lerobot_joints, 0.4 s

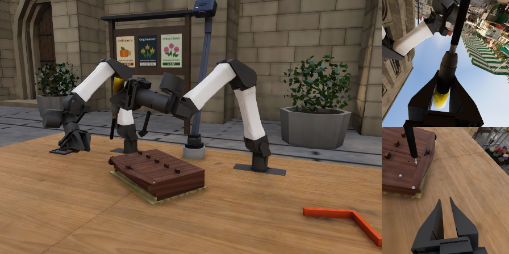R joints -26 3 130 37 39 78, 375 -274 101, 44 65 -62, 90 -29 34, 20. L joints 43 18 110 -60 47 20, 360 -147 280, 5 -96 27, 100 2 -8, 29. Camera 1119 433 368, -91 -37 -19, -38 93 1
{"right_j1.pos": -25.6, "right_j2.pos": 2.9, "right_j3.pos": 129.5, "right_j4.pos": 36.9, "right_j5.pos": 38.8, "right_j6.pos": 78.1, "right_grip.pos": 27, "left_j1.pos": 42.6, "left_j2.pos": 18.3, "left_j3.pos": 110.4, "left_j4.pos": -60.3, "left_j5.pos": 47.3, "left_j6.pos": 19.8, "left_grip.pos": 39}

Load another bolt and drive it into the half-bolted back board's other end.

{"right_j1.pos": -37.9, "right_j2.pos": -7.3, "right_j3.pos": 132.6, "right_j4.pos": 39.5, "right_j5.pos": 48.7, "right_j6.pos": 50.1, "right_grip.pos": 27, "left_j1.pos": 46.9, "left_j2.pos": 4.0, "left_j3.pos": 122.0, "left_j4.pos": -51.4, "left_j5.pos": 41.9, "left_j6.pos": 11.1, "left_grip.pos": 32}
